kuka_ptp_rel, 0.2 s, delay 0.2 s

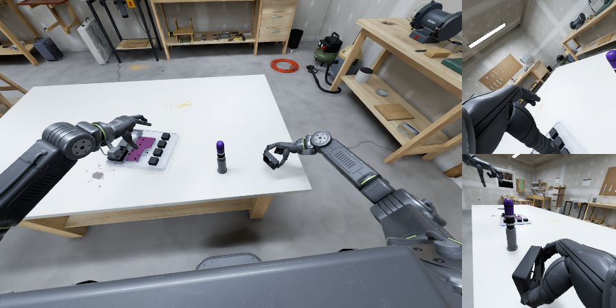R joints 26 46 -36 75 105 -58 -30, 501 -224 862, -28 53 -80, 83 55 8, 64, tips 12 2 104, 20 79 105, 5 79 105, -8 36 47, -18 35 43. L joints 23 62 -25 115 56 -45 13, 542 259 1027, 31 -15 -94, -85 40 -34, 79, tips 12 6 104, 20 -85 106, 5 -85 105, -8 -34 56, -18 -33 50. Torso joints 789. Base. Head -6 54. Camera 126 -7 1450, 58 -6 -81, -10 -99 0

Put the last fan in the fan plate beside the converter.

R: PTP_REL {A1 -0.82, A2 0.51, A3 0.11, A4 2.30, A5 -2.18, A6 1.42, A7 -4.93}
R: GRIP(49.2)
L: GRIP(79.2)
